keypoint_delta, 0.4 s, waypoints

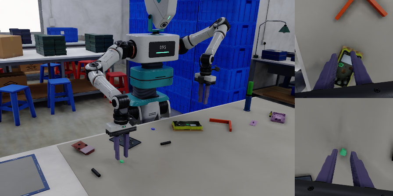R -102 605 1019, 0 100 0, -84 0 -55, 32. L 349 483 1464, 0 100 0, 56 0 -83, 32. Base. Camera 1401, 1 31 95, 100 -3 0

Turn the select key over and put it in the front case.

R501520502499500500500500499 L500500500500500500500500500 B500500500
